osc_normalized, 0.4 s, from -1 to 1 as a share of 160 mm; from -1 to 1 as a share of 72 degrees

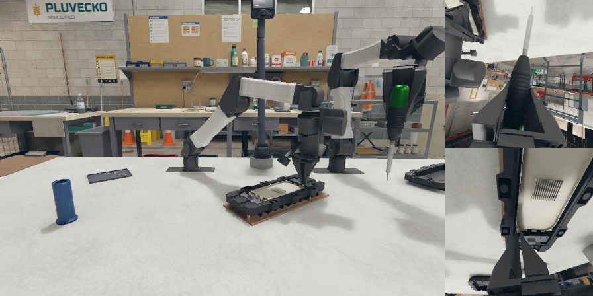R 334 82 55, -21 16 -96, -61 -79 0, 6. L 405 275 254, 60 -56 -57, 68 73 0, 35. Camera 1019 -143 312, -97 -3 -22, -3 100 0

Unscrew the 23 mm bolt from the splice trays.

[0.000, 0.000, 0.000, 0.000, 0.000, 0.000, 0.45, 0.000, 0.000, 0.000, 0.000, 0.000, 0.000, 0.33]
